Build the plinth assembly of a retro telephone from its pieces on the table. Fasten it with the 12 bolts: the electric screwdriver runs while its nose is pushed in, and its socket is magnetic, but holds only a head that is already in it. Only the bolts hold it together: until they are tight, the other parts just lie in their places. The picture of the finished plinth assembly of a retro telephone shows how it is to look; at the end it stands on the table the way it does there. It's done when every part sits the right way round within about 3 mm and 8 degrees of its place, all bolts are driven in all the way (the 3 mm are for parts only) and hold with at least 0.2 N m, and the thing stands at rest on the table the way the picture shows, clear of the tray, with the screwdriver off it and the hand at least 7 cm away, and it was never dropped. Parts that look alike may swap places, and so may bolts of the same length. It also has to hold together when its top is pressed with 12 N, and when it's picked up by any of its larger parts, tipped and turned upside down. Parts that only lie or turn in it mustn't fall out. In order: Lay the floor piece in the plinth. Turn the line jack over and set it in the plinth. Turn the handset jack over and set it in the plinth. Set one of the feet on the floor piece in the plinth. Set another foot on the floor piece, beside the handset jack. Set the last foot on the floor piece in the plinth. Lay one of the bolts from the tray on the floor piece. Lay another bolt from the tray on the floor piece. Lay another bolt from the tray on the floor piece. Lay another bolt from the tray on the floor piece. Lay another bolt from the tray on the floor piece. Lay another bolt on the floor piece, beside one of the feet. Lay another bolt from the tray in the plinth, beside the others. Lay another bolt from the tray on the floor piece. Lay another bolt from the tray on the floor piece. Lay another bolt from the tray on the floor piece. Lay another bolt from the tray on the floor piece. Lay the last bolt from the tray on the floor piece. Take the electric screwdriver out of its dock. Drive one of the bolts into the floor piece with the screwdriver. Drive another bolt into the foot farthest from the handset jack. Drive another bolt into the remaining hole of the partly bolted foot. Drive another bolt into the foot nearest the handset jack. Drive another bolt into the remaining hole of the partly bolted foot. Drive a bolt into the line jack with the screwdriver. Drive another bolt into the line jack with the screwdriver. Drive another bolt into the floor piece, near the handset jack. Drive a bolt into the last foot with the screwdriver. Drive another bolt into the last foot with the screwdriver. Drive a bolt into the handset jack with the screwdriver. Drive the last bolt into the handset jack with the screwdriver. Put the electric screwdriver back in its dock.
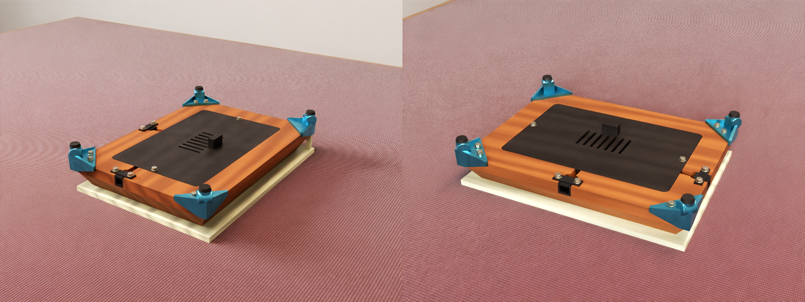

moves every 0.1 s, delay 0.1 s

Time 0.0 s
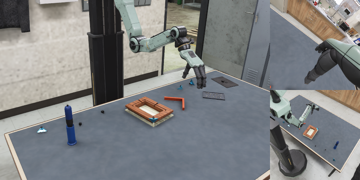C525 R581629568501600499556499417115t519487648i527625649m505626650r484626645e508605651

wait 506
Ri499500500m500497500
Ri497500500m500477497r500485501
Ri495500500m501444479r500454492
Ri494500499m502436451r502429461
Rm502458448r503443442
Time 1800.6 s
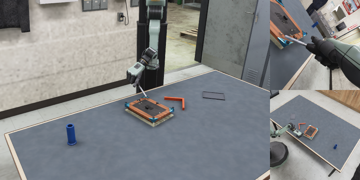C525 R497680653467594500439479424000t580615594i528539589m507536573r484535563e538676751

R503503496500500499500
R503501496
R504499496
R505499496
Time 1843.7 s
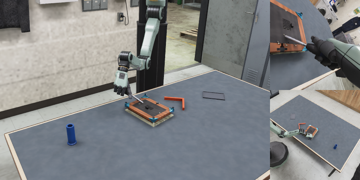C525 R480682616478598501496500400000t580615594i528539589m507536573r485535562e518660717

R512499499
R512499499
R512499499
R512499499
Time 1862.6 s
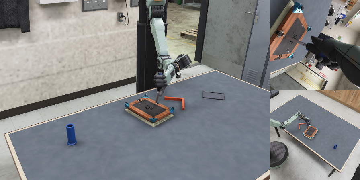C525 R526652607404528505499515401000t581615594i528539589m507536572r484535562e558657710

hold
hold
hold
hold
hold
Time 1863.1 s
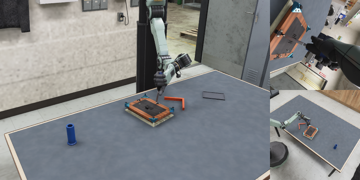C525 R526651607404527505499515401000t581615594i528539589m507536572r484535562e558657710

hold
hold
hold
hold
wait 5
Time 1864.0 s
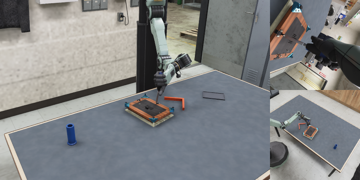C525 R526651607404527505499515401000t581615594i528539589m507536572r484535562e558657710

hold
hold
hold
hold
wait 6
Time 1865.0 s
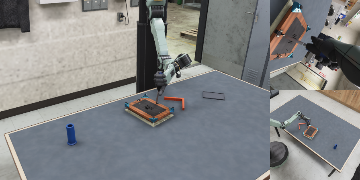C525 R526651607404527505499515401000t581615594i528539589m507536572r484535562e558657710

hold
hold
hold
hold
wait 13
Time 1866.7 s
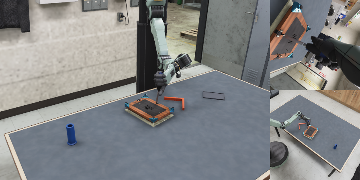C525 R526651607404527505499515401000t581615594i528539589m507536572r484535562e558657710

hold
hold
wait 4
R500498500500499499500
R496492500500498499500
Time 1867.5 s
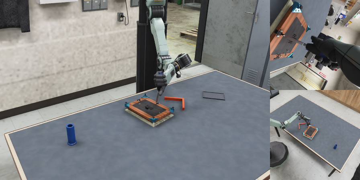C525 R526651607404527505499515401000t581615594i528539589m507536572r484535562e558657710

R490486501500495498500
R482487501499490497500
R475491502498486496500
R472494503498483496500
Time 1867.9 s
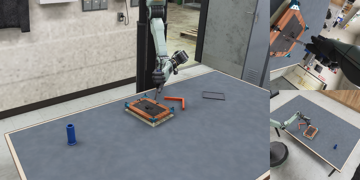C525 R522647607404529496508515401000t581615594i528539589m507536572r484535562e555659712

R471496502498482496500
R471498502498482496500
R472500502498482496500
R472503501498482496500
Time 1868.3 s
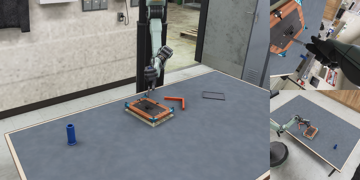C525 R510646607411534471534511407000t581615594i528539588m507536572r484535562e544665721

R473506501498483496500
R479509501499487496500
R485510501499491497500
R493506500
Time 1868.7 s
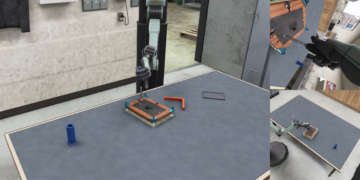C525 R499649606422537450556506418000t581615594i528539588m507536572r484535562e535669728

R498501500
hold
hold
hold
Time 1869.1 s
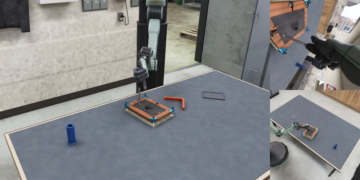C525 R497650606424538447559505420000t581614594i528539588m507536572r484535562e533669729

hold
hold
hold
hold
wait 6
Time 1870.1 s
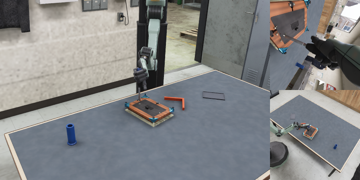C525 R497650606424538447559505420000t581614594i528539588m507536572r484535562e533669729

hold
hold
hold
hold
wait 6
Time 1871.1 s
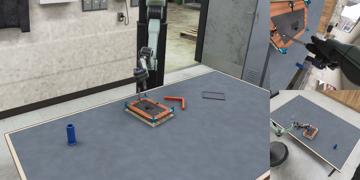C525 R497650606424538447559505420000t581614594i528539588m507536572r484535562e533669729

hold
hold
hold
hold
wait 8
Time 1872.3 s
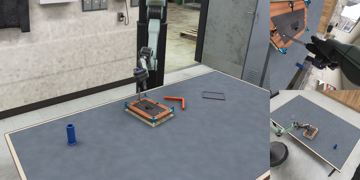C525 R497650606424538447559505420000t581614594i528539588m507536572r484535562e533669729

hold
hold
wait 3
R500499500501499500500
hold
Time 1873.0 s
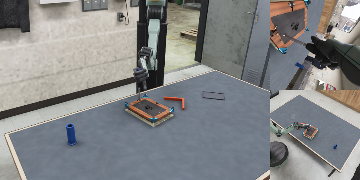C525 R497650606424538447559505420000t581614594i528539588m507536572r484535562e533669729

hold
hold
hold
hold
hold
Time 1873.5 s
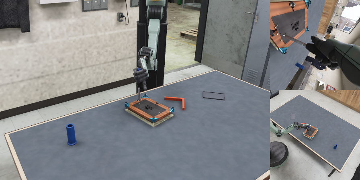C525 R497650606425538446560506420000t581614594i528539588m507536572r484535562e533669729

hold
hold
hold
hold
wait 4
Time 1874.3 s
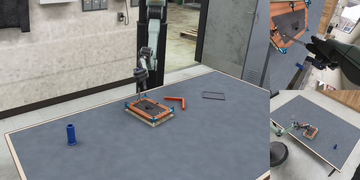C525 R497650606425538446560506420000t581614594i528539588m507536572r484535562e533669729

hold
hold
hold
hold
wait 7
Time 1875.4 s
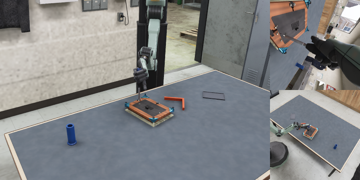C525 R497650606425538446560506420000t581614594i528539588m507536572r484535562e533669729

hold
hold
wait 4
R501501501
R501504501
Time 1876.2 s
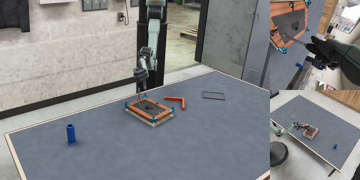C525 R497650606425538446560506420000t581614594i528539588m507536572r484535562e533669729

R501506501
R502506501
R502505501
hold
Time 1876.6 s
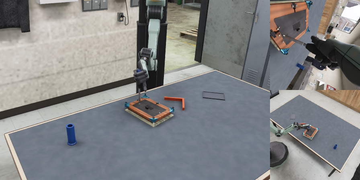C525 R498653606425538446560506420000t581614594i528539588m507536572r484535562e534670730

hold
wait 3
R500500500
R500501500
R500502500
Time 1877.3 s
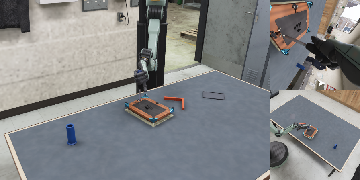C525 R498654606425538446560506420000t581614594i528539588m507536572r484535562e534670731

R500502500
R500503500
hold
hold
